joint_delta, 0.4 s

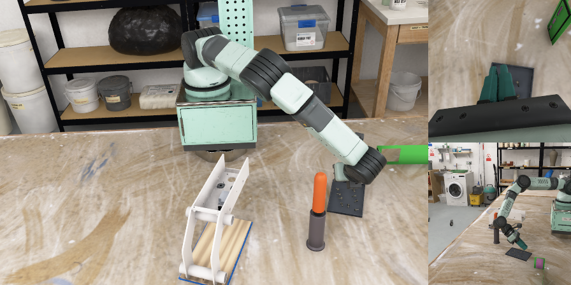R joints -25 80 35 69 -5 72 47, 264 375 816, -72 -1 -70, -2 100 0, 6. Camera 1247 88 1579, -84 -8 -54, -4 100 -8

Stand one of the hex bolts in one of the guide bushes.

R534349477665401455418494
